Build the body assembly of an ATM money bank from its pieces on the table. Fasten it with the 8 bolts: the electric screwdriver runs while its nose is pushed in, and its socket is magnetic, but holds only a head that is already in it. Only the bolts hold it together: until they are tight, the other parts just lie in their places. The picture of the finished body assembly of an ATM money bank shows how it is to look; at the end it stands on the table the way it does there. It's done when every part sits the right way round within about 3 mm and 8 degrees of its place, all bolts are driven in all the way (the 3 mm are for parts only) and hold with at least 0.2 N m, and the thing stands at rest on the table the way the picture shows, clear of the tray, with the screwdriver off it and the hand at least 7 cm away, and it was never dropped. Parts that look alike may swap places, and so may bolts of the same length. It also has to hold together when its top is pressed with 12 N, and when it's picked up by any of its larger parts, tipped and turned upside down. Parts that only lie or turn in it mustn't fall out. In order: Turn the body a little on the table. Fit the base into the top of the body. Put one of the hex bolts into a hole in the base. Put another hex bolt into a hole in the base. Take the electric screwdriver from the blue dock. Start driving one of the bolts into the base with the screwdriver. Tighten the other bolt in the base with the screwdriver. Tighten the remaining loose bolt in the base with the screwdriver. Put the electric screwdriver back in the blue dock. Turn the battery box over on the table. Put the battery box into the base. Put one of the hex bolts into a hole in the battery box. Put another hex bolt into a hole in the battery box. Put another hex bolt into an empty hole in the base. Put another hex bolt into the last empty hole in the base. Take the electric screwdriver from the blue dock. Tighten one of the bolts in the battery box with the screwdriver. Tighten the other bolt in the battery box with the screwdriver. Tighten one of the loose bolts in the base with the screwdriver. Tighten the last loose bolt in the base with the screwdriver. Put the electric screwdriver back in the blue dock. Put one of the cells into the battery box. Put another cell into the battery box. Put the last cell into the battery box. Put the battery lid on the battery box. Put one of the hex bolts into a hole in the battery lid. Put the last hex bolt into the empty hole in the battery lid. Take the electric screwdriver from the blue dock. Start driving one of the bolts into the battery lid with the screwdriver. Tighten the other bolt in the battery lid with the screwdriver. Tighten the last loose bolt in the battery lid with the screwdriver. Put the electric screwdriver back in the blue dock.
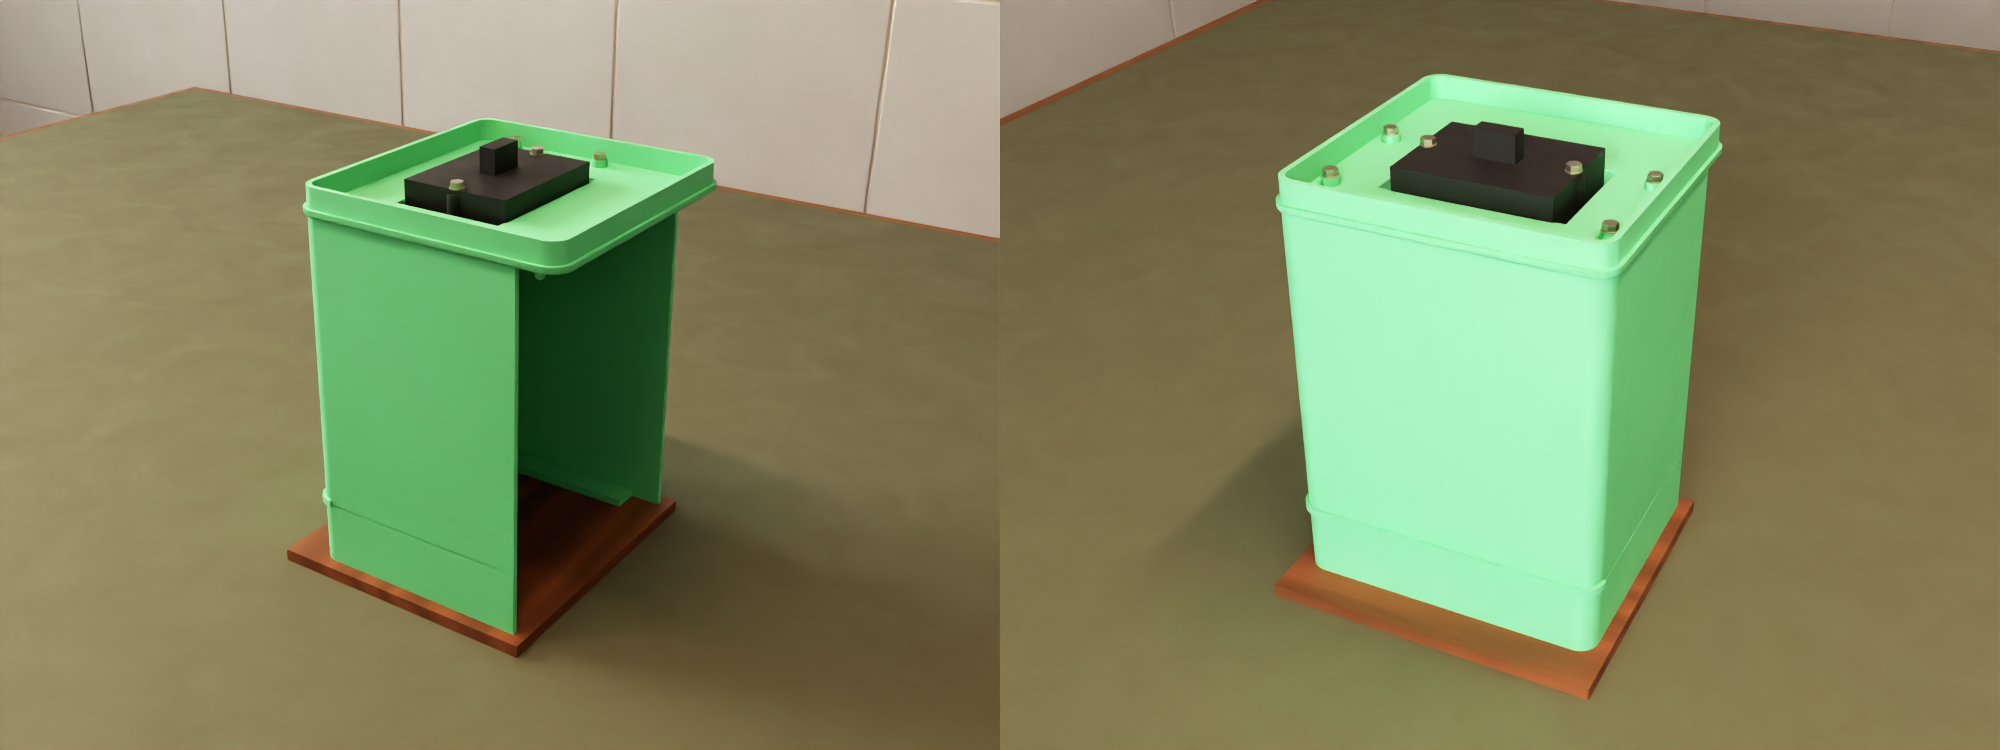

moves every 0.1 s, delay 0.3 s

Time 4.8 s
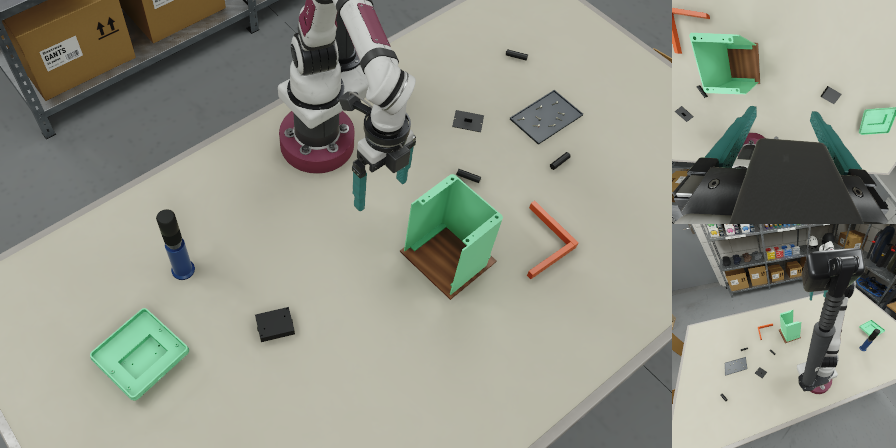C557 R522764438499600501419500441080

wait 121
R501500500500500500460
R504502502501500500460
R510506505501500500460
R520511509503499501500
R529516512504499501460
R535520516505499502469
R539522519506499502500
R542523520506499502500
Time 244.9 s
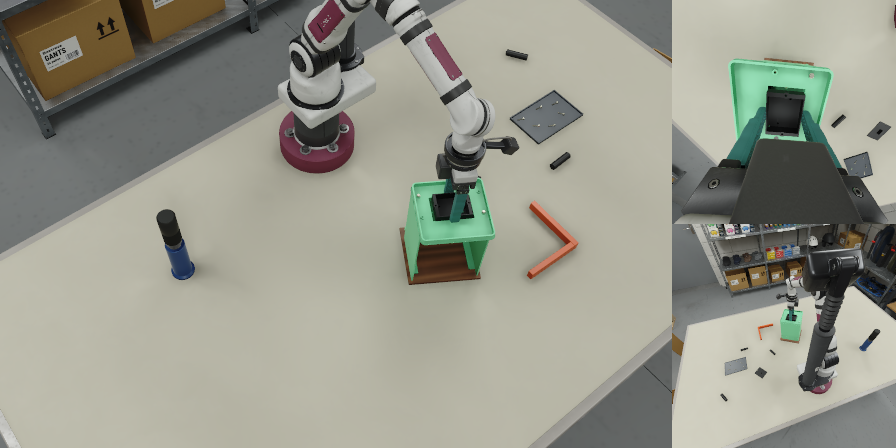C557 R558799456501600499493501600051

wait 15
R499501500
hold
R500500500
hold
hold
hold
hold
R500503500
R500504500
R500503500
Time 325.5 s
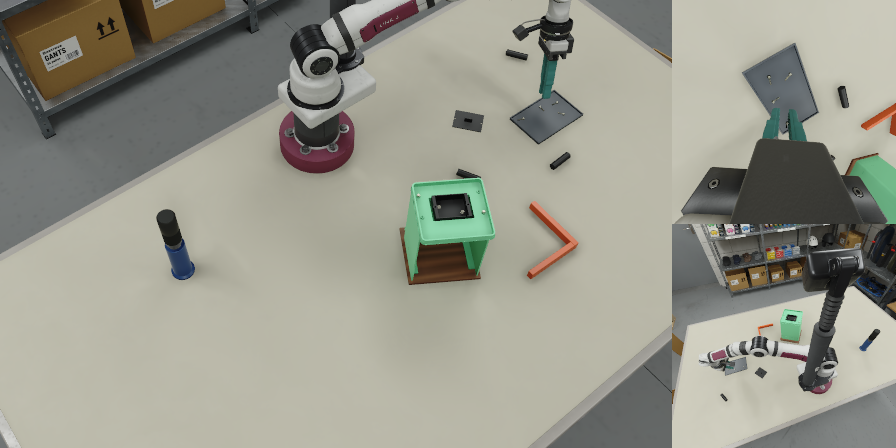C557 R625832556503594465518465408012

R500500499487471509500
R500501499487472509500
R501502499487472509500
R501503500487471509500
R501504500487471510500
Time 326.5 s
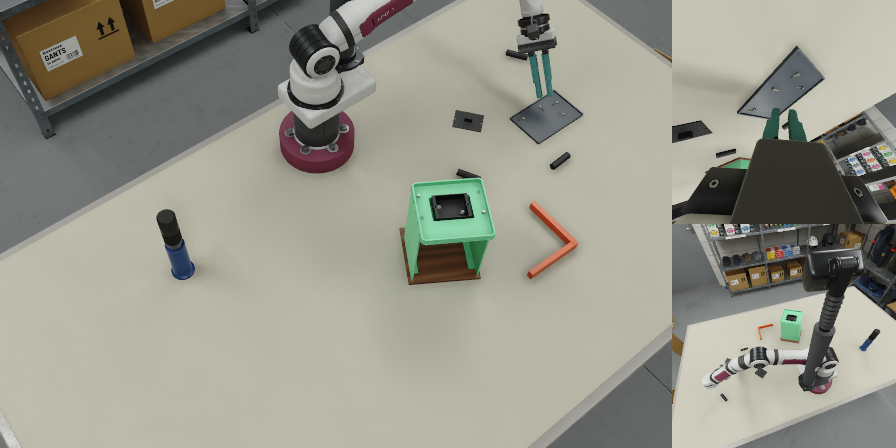C557 R626834556527574438592462494012

R501509502486473512500
R500508501487475512500
R500507501488478511500
R501506501491484508500
R501504501494489505500
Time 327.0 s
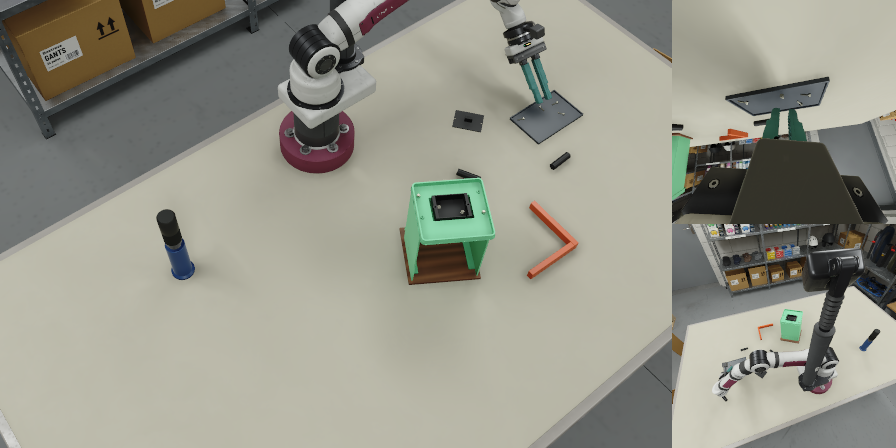C557 R626838556542566438589484543012

hold
hold
R500500500
hold
hold
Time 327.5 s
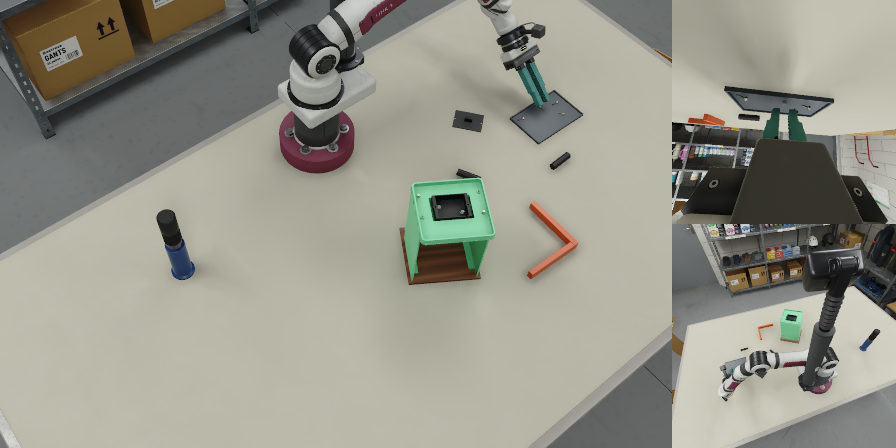C557 R626841557548563440579499562012

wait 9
R500501500
R499505500
R499508499501499500500
R499509500
R500506500
R500503500
R500501500
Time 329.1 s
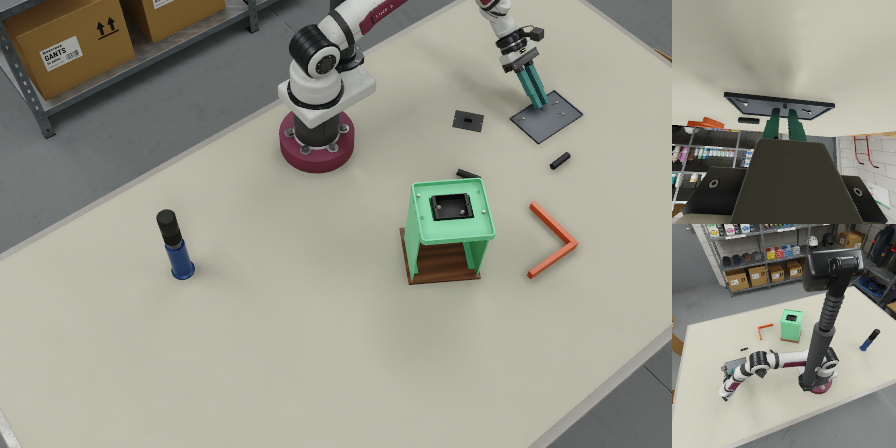C557 R626843557549564440578498562012

R500501500500500501488
hold
hold
hold
hold
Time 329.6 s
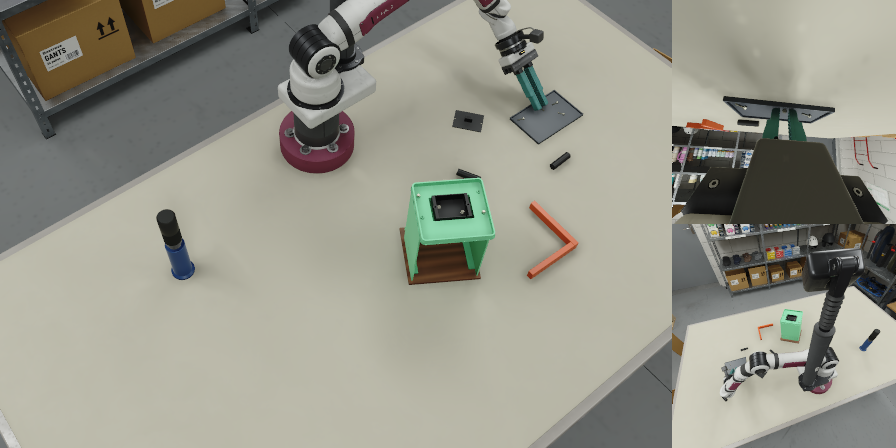C557 R626844557548564440578499562011

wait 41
R499499499
R499493499
R498484496501503500500
R492476486503510501500
R484472475506518502500
R478472466508524503500
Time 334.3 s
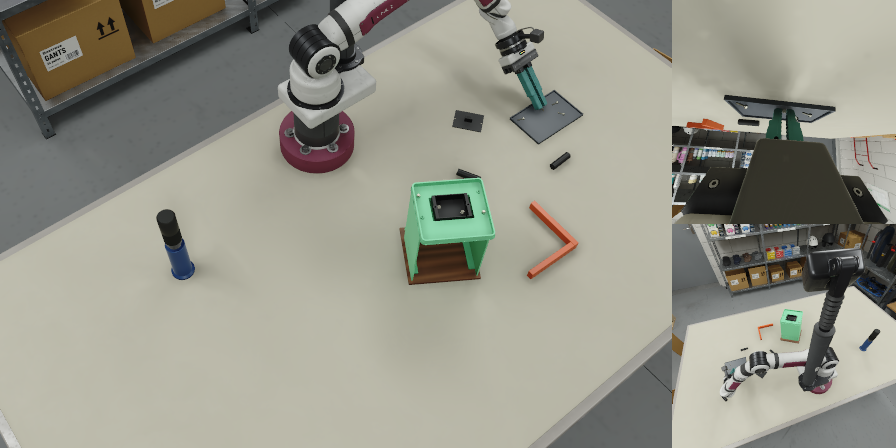C557 R626843557548564441578499562006

R473473462510527504500
R472474460512528504500
R472473460513529503500
R472473460513528503500
R472473461514527502500
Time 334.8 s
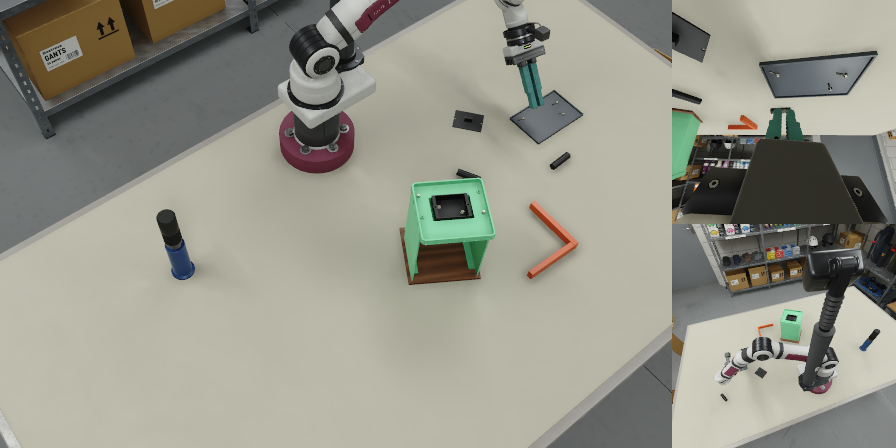C557 R617829543527573437594495535006

R472472462515526501500
R473472463515525499500
R474472464515524498500
R475471464516524497500
R476471464516523495500
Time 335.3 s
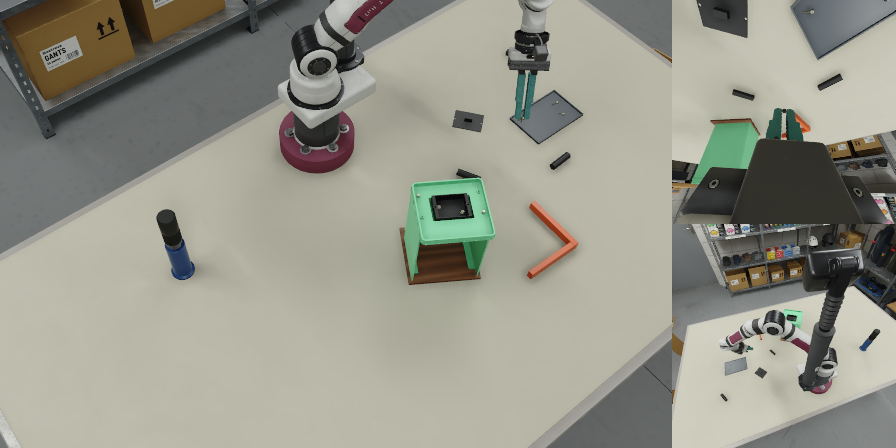C557 R603815523498589454599495486006

R477471463516522492500
R479473463515521490500
R480476462515521489500
R479479460515522487500
R480483459515523486500
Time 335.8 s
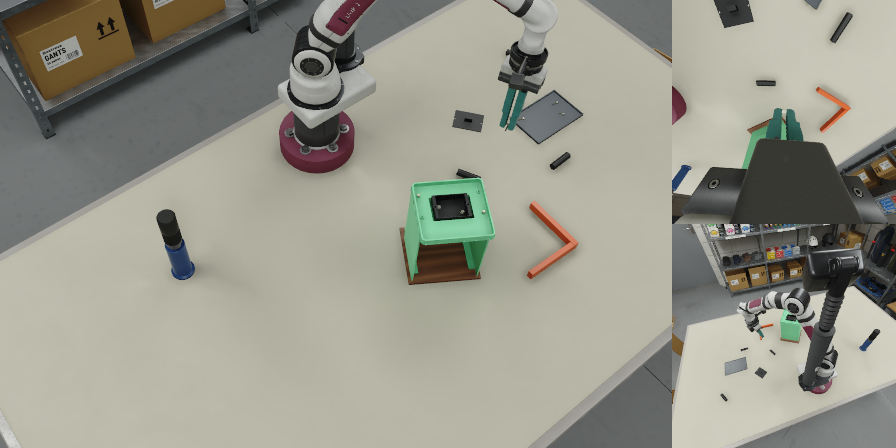C557 R589798502496599487582496443006

R482489460514524485500
R484496461512524484500
R485501462509525484500
R486505464506526485500
R487507466503526487500
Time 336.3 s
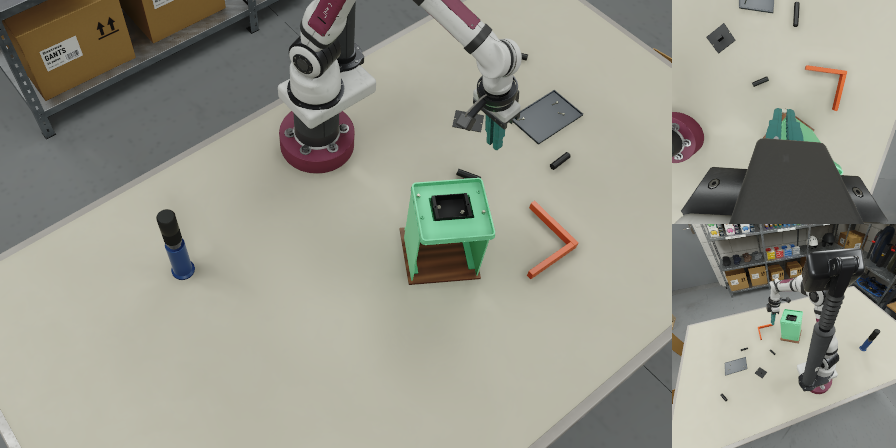C557 R579790482522597512552499414006

R490508471501523490500
R493510481500515494500
R496511491500507497500
R498507497
R500502499499501500500
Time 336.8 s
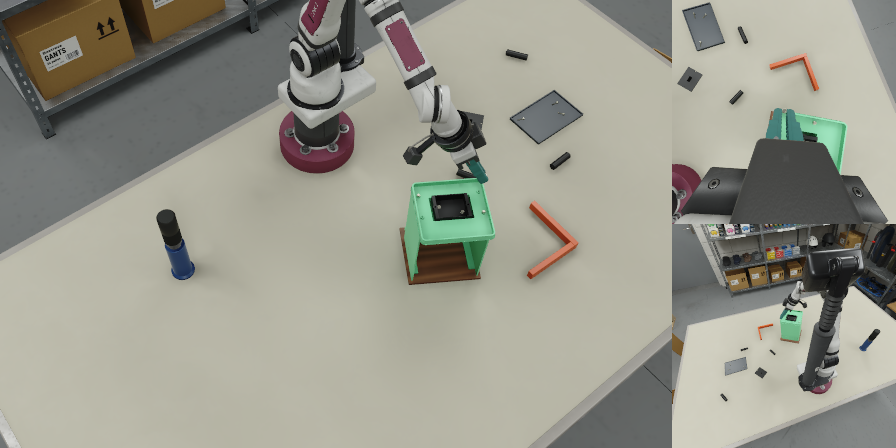C557 R572793465548587505511499401006

R500500500
hold
hold
hold
hold
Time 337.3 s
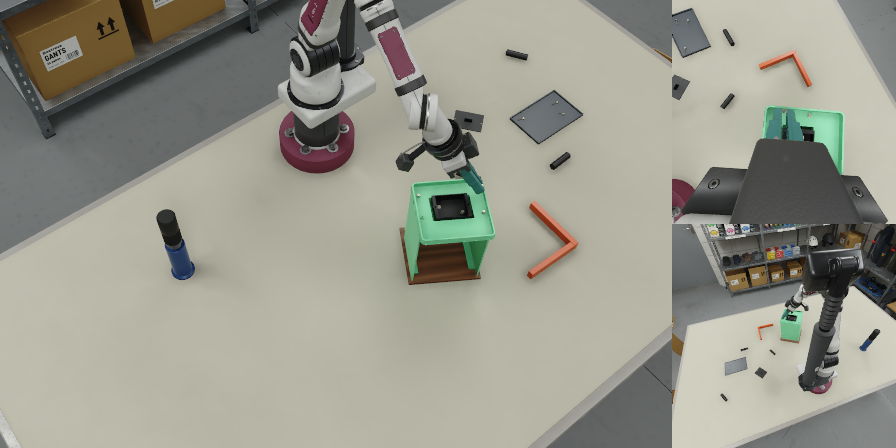C557 R572795464550587502507498400006

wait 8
R500502501
R499504502
R499504502
R499502501
hold
hold
hold
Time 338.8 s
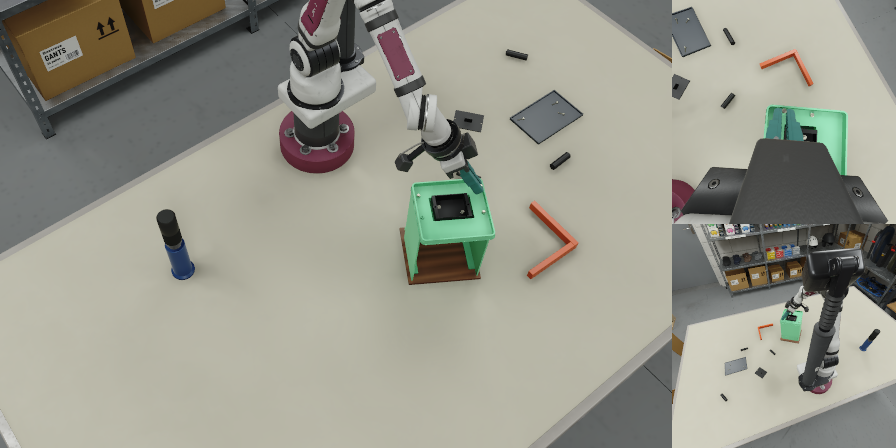C557 R571796464550587502507498400006

hold
R500501500
R500504500
R500506500
hold
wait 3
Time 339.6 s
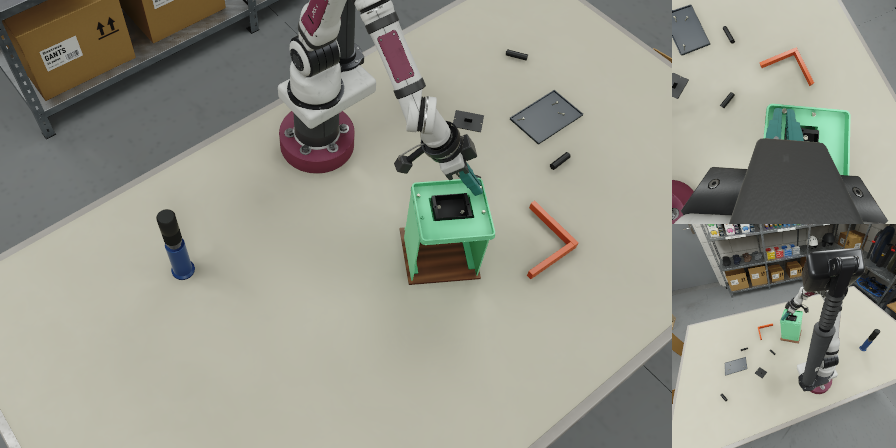C557 R571798464550587502507498400006

hold
R500500500500500500514
R500500500500500500509
hold
hold
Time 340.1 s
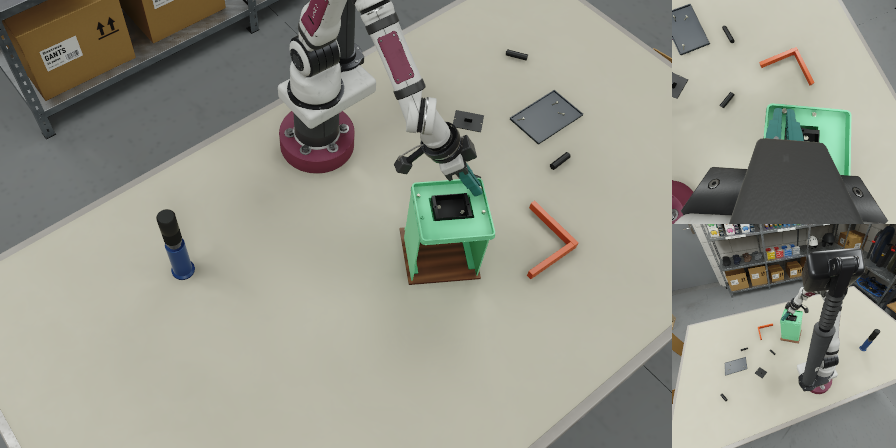C557 R571798464550587502507498400006

hold
R498496500
R495490500
R494486500
R494486501
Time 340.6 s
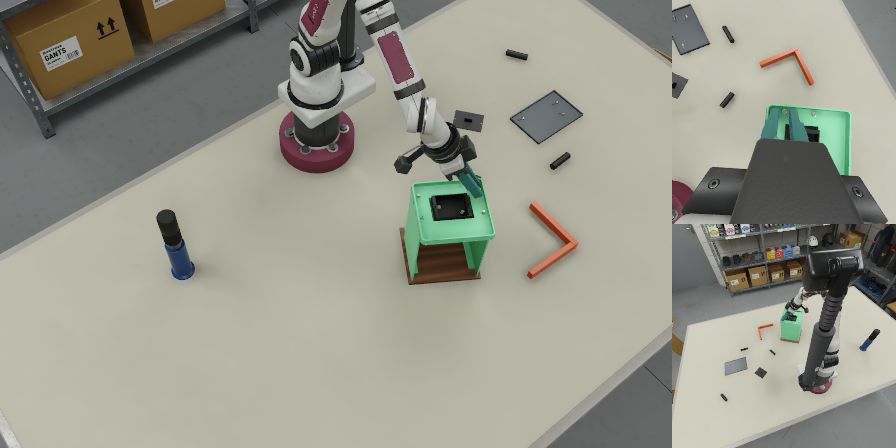C557 R571798464550587502507498400015

R496490500
hold
hold
hold
hold
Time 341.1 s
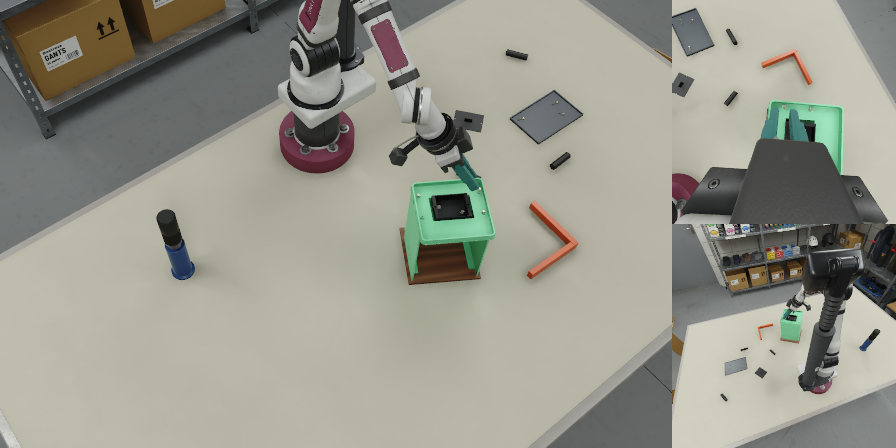C557 R568792464550587502507498400015

hold
hold
hold
hold
hold
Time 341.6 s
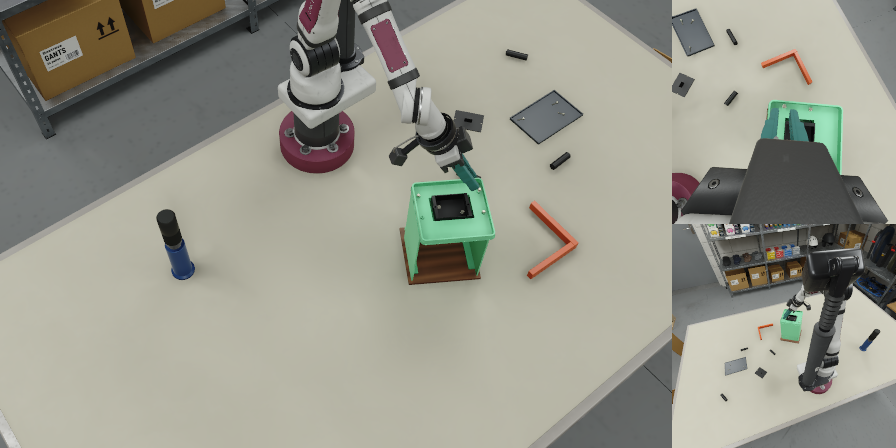C557 R568792464550587502507498400015

hold
hold
hold
hold
hold
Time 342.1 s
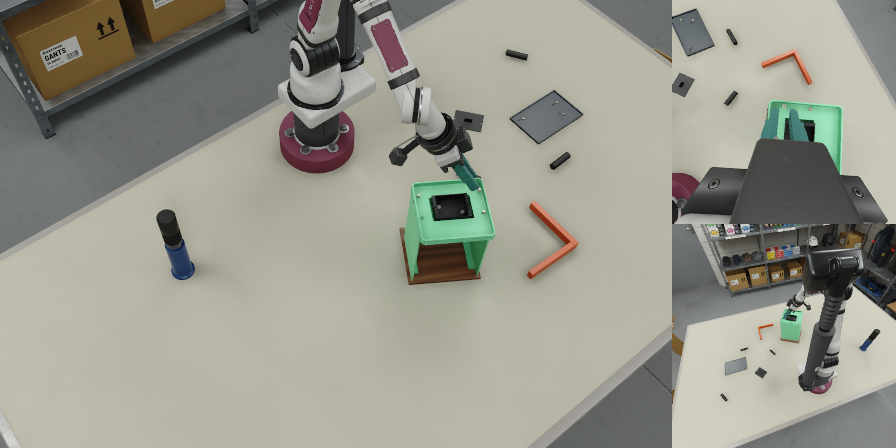C557 R569792464550587502507498400015

hold
hold
hold
hold
hold
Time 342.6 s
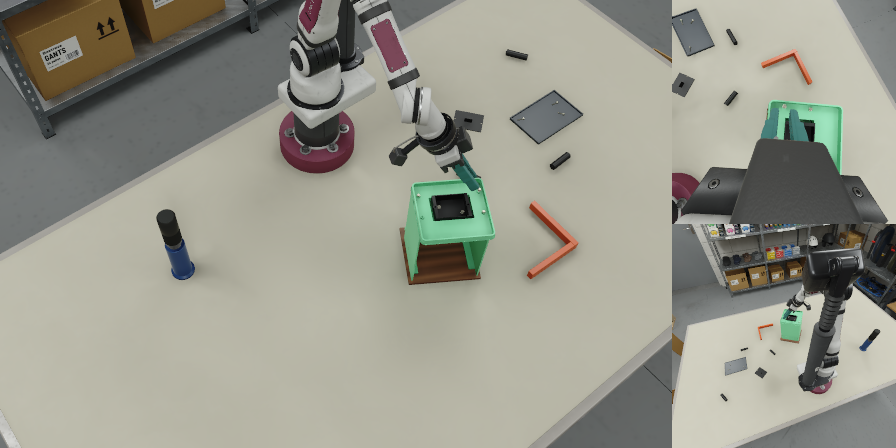C557 R569792464550587502507498400015

hold
hold
hold
hold
hold
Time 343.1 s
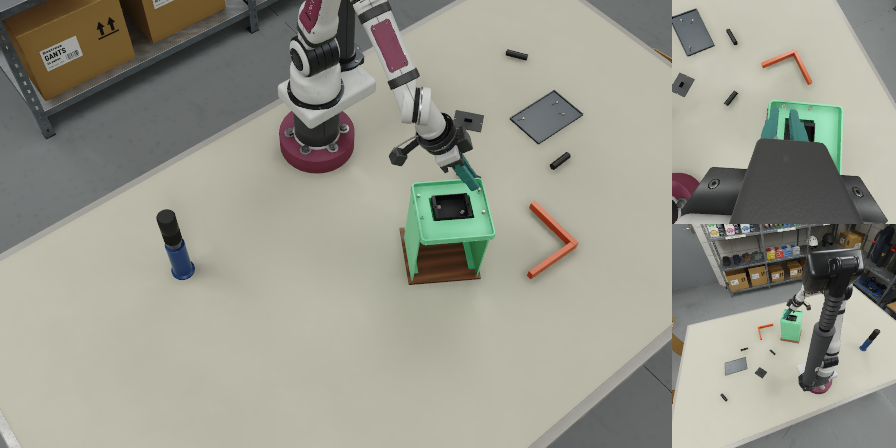C557 R569792464550587502507498400015

hold
hold
hold
hold
hold
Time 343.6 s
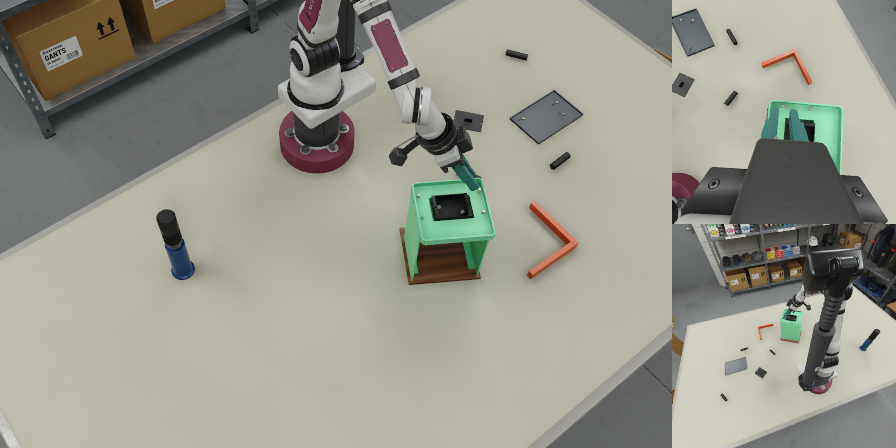C557 R569792464550587502507498400015

hold
hold
hold
hold
hold
